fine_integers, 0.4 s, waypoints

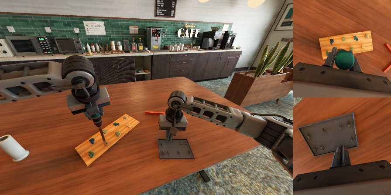R 427 -178 34, 0 4 -100, 19 98 4, 2. L 473 125 184, 39 14 -91, 34 -94 0, 33. Base. Head -10 31. Camera 129 -16 446, 85 -15 -51, -18 -98 0
42689,-17815,3417,-2935,-31250,-618,216,47278,12535,18357,-29581,-5190,-6423,3254,0,0,0,-1808,5329

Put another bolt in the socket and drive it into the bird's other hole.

46095,-10305,4417,-9346,-28780,-4035,408,47283,12493,18386,-29629,-5330,-6428,2253,6,7,3,-1876,5329
